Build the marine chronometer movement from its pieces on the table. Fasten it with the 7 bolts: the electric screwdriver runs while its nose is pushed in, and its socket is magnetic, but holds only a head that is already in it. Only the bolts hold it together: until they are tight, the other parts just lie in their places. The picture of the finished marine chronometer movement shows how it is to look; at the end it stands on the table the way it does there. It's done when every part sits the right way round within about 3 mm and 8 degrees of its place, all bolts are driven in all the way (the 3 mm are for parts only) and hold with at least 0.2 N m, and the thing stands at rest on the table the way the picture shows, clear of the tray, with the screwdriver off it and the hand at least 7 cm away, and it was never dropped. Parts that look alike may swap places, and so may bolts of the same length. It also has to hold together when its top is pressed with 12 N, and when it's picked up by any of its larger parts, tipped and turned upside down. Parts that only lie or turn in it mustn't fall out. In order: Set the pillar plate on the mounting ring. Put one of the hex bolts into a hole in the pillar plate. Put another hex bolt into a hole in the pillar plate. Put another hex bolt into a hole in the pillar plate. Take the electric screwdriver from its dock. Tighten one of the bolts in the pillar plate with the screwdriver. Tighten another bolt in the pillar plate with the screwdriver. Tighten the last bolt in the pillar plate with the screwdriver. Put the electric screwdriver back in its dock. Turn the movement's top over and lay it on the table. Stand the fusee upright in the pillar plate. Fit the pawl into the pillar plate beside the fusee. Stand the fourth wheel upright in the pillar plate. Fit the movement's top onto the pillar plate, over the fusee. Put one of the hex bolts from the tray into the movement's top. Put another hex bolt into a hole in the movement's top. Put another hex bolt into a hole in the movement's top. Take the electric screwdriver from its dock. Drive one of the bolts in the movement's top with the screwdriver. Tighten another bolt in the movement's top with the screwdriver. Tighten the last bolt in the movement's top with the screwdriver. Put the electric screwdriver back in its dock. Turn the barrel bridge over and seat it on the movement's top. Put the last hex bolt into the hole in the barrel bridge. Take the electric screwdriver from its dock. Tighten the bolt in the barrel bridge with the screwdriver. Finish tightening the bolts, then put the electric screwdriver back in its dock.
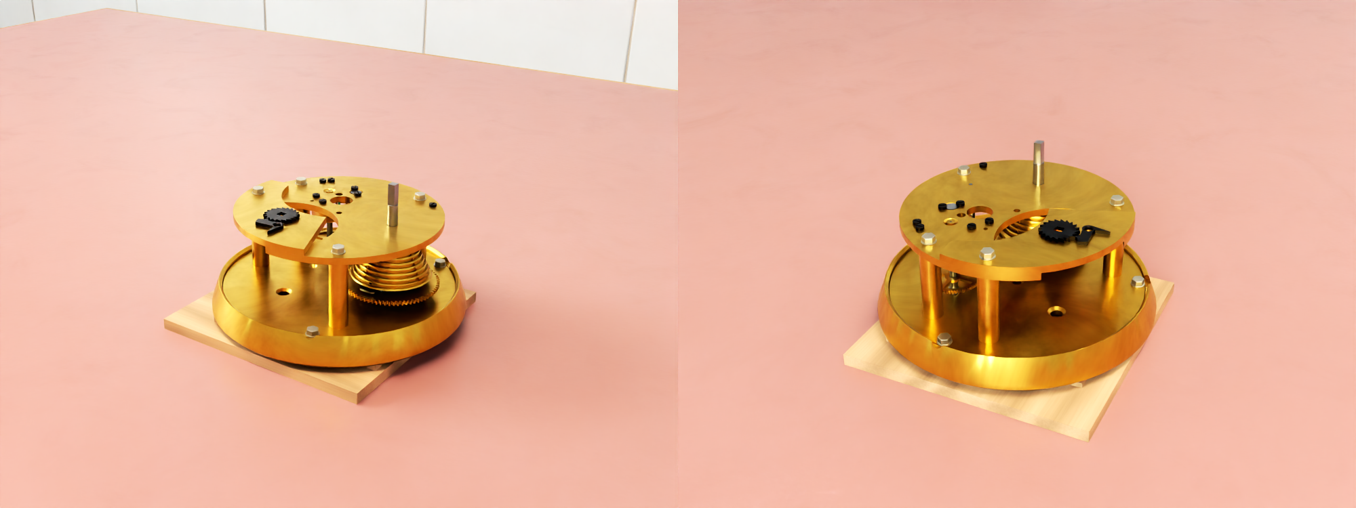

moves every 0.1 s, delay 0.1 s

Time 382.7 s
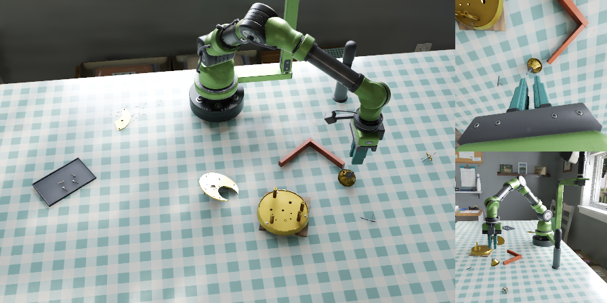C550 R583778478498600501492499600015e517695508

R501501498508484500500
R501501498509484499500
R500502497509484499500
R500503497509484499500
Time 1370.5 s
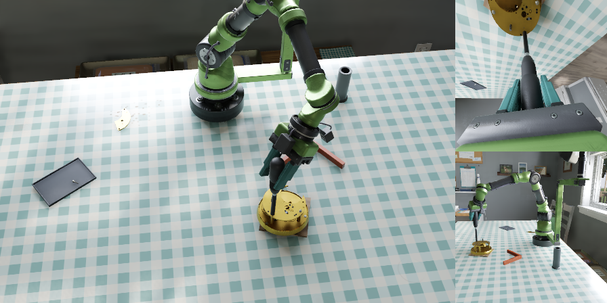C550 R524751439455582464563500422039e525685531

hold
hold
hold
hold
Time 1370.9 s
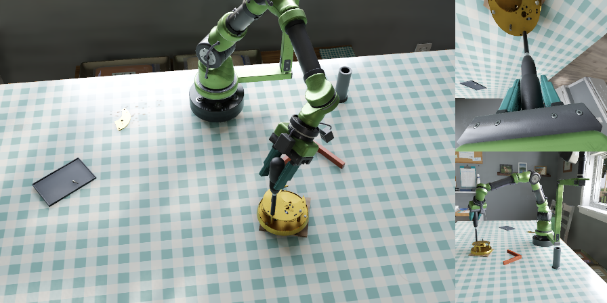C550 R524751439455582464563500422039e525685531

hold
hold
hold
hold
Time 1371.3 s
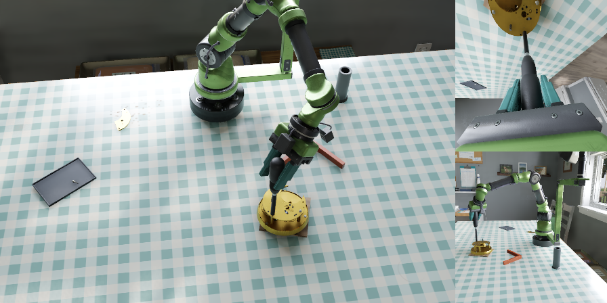C550 R524751439455582464563500422039e525685531

hold
hold
hold
hold
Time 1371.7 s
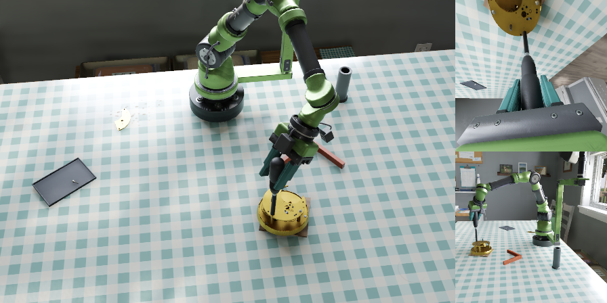C550 R524751439455582464563500422039e525685531

hold
hold
hold
hold
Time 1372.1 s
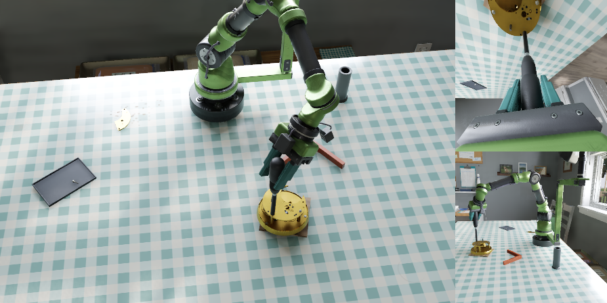C550 R524751439455582464563500422039e525685531

hold
hold
hold
hold
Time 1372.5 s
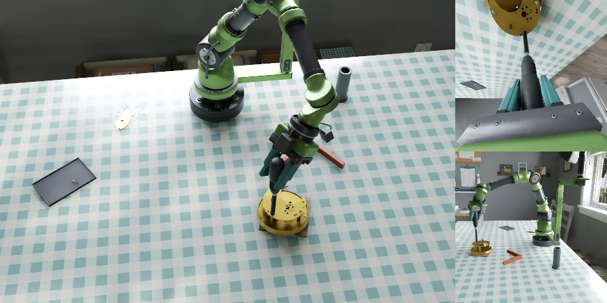C550 R524751439455582464563500422039e525685531

hold
hold
R500498500
R500496500
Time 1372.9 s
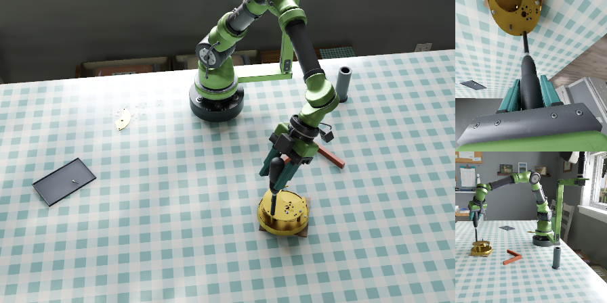C550 R524751439455582464563500422039e525685531

R500492500500499499500
R501488501501497499500
R502487502502494499500
R503486503502491499500
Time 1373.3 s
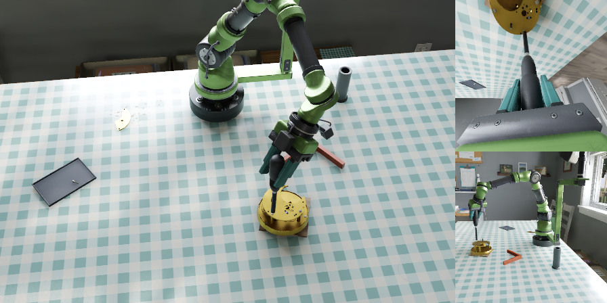C550 R524748439457583464564500423039e523684532

R503487506503488498500
R504490509504485498500
R503493510504483498500
R504495510503482497500
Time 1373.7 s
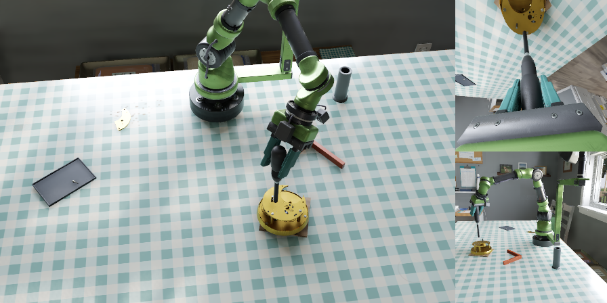C550 R525743442465585461577502436039e517680535

R504496509503483497500
R504496509502482498500
R504497509501482499500
R504498509501482499500
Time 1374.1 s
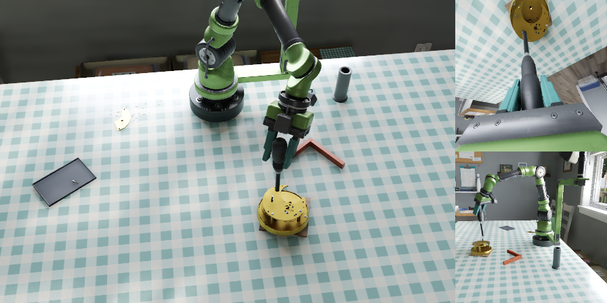C550 R527742446482588456593501462039e506675542

R504499509501482499500
R504500509500482498500
R505501509498482499500
R504501509498483499500
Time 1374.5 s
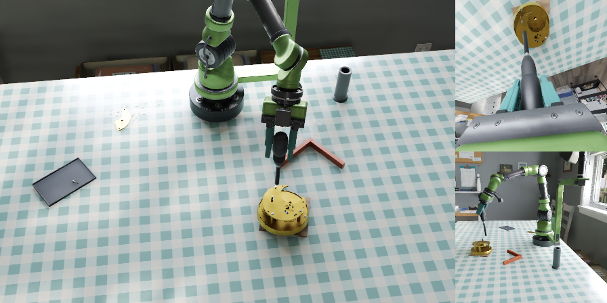C550 R529742450494588454599499486039e500673545

R504501509498483499500
R503502509497482499500
R503504510496482500500
R503505509496483500500
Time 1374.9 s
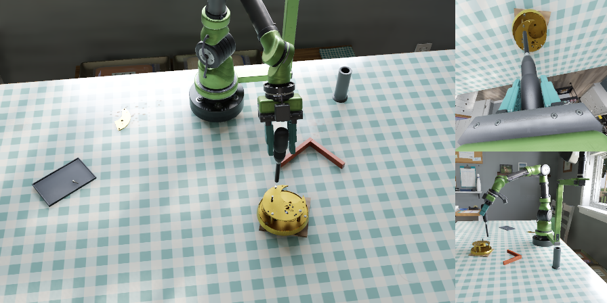C550 R530743454510586450599498516039e491672551

R503505508496486500500
R502504507496488500500
R502503505497491500500
R501502503498495500500
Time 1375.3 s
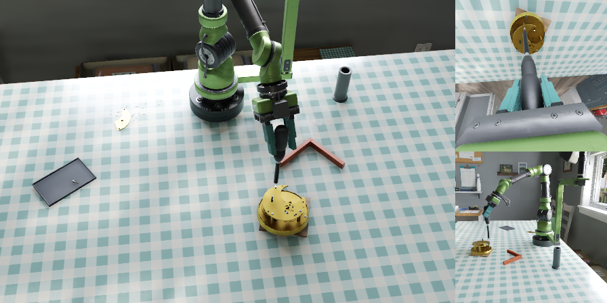C550 R531745457521583448593500536039e487672554

hold
hold
hold
hold
hold
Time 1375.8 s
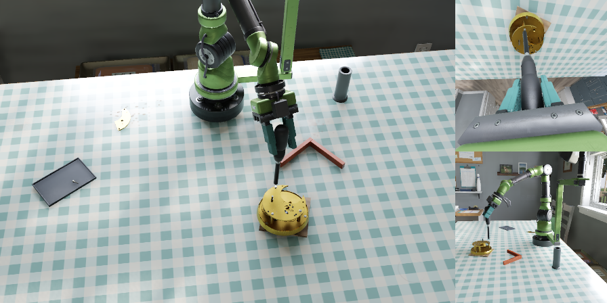C550 R532746458522582447592500539039e487672554

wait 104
R500501500
R500502500500499500500
R500504500
R501506501
R501506501
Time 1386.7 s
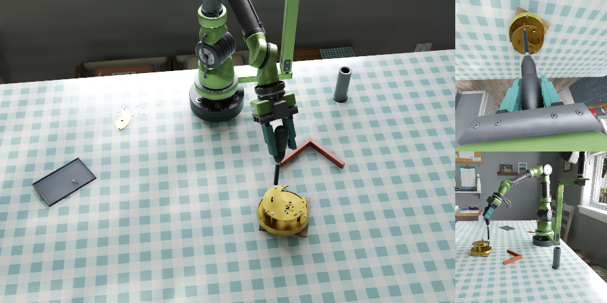C550 R532747458522582447592500540039e487672554

R500505500
R500504500
R500503500
hold
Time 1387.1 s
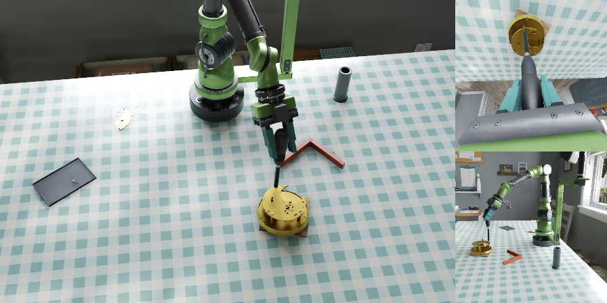C550 R532749458522582447592500540039e488672553

R500503500
hold
hold
hold
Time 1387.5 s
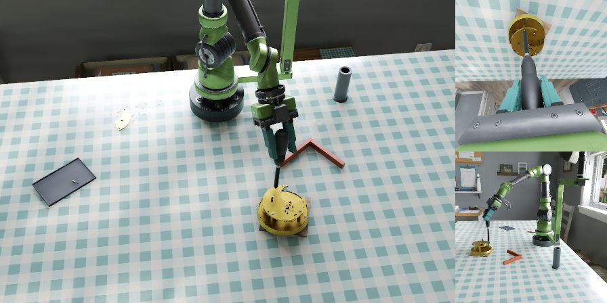C550 R532749458522582447592500540039e489672553

hold
hold
hold
hold
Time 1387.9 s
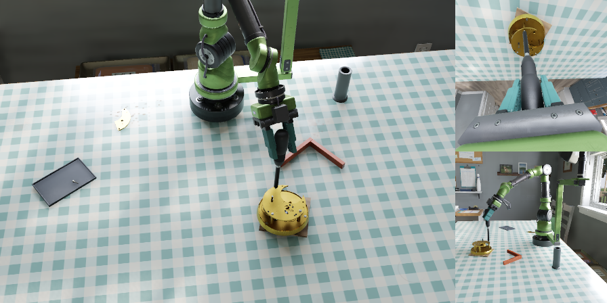C550 R532749458522582447592500540039e489672553

hold
hold
hold
R500503501
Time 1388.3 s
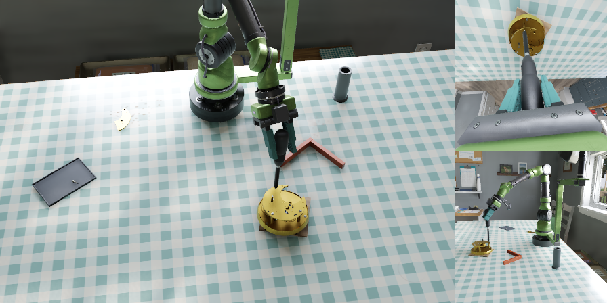C550 R532749458522582447592500540039e489672553

hold
R500504501
hold
R500504501
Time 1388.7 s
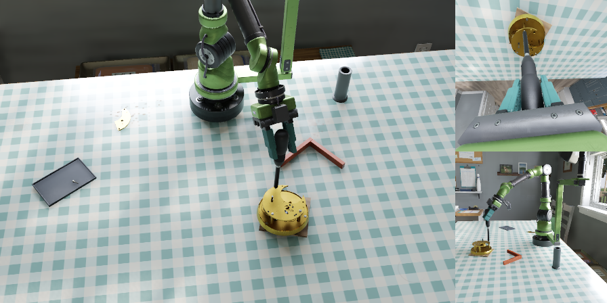C550 R532750458522582447592500540039e489672553

R500504501
hold
hold
hold
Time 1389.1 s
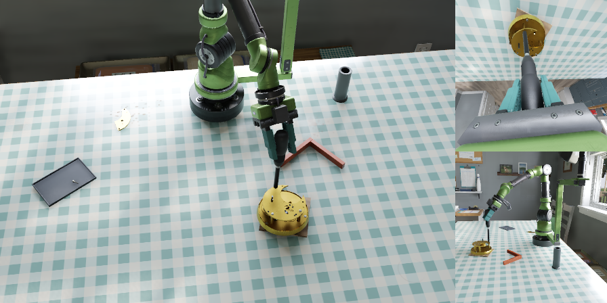C550 R532750458522582447592501540039e489672553

hold
hold
hold
hold
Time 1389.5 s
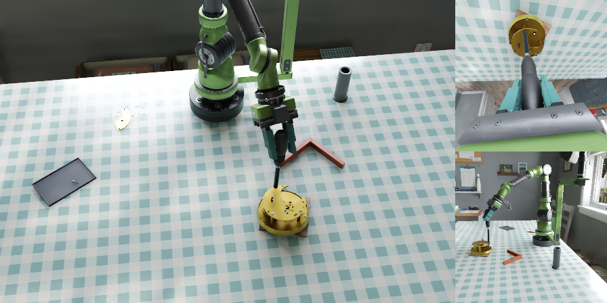C550 R532750458522582447592501540039e489672553

hold
hold
hold
hold
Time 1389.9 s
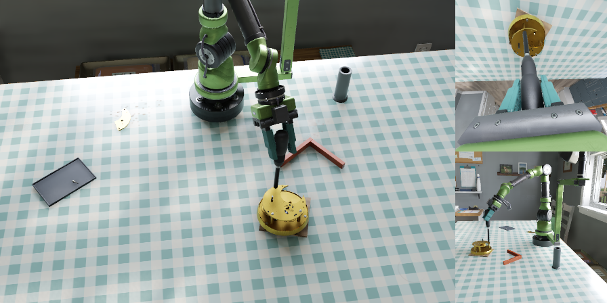C550 R532750458522582447592501540039e489672553

hold
hold
hold
R499503500
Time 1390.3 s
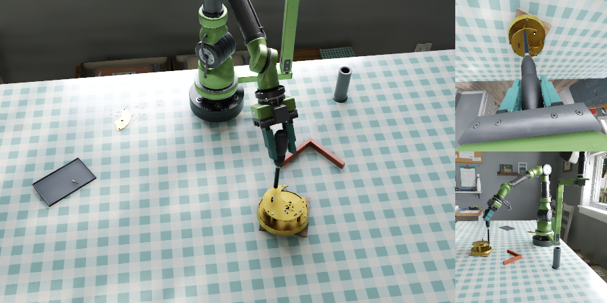C550 R532750458522582447592501540039e489672553

hold
R499504500
R500504500
hold
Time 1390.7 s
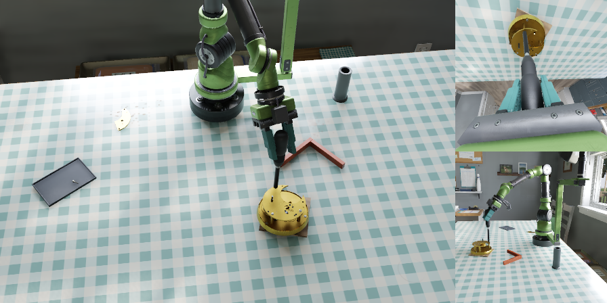C550 R532750458523582447592500540039e489672553

R500504500
hold
hold
R500504500
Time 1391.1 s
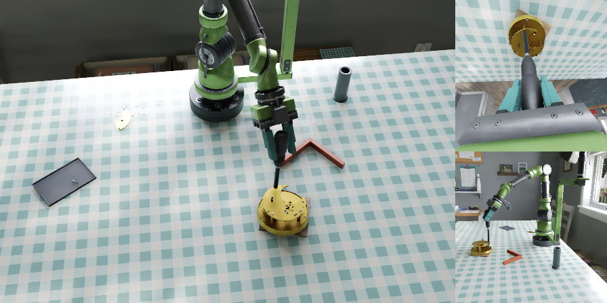C550 R532751458523582448592500540039e489672552

hold
hold
R500504501
hold
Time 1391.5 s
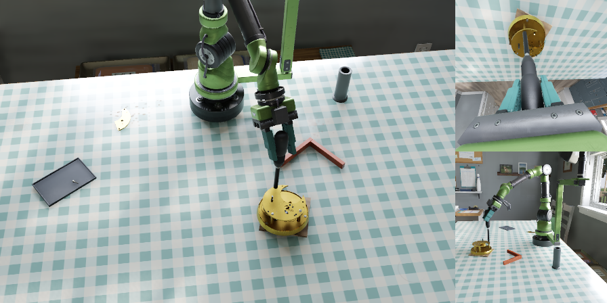C550 R532751458522582448592500540039e489672552

hold
hold
hold
hold
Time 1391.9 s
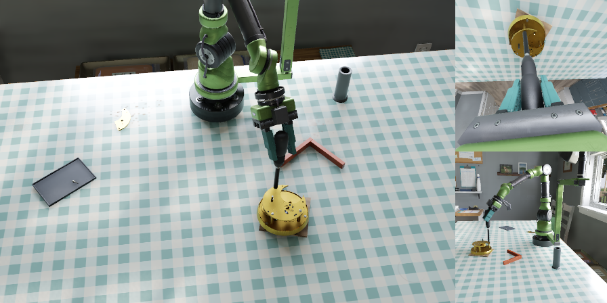C550 R532751458522582447592500540039e489672552

hold
hold
hold
hold
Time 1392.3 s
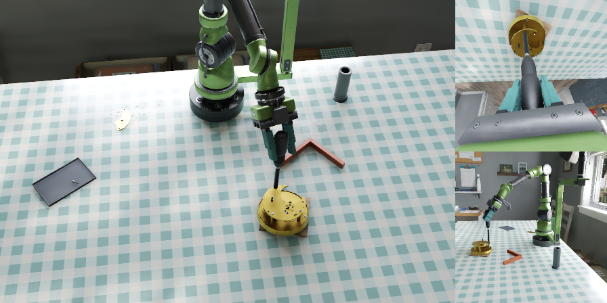C550 R532751458522582447592500540039e489672552

hold
hold
hold
hold
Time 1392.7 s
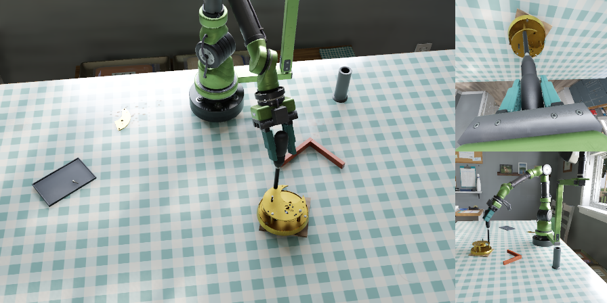C550 R532751458522582447592500540039e489672552

hold
hold
hold
R500502500
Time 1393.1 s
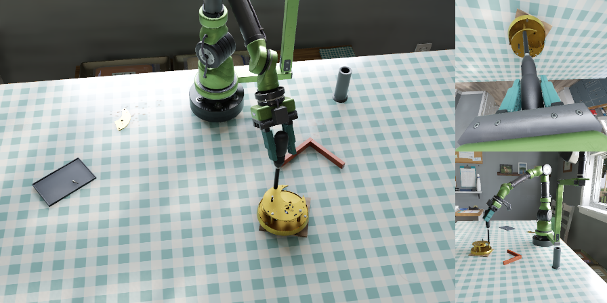C550 R532751458522582447592500540039e489672552

R500500500
R500499500
hold
hold
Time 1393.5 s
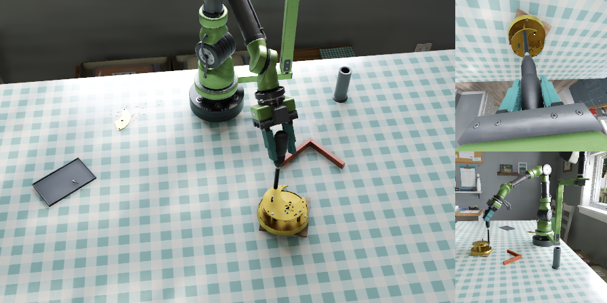C550 R532751458522582447592500540039e489672553

hold
hold
hold
hold
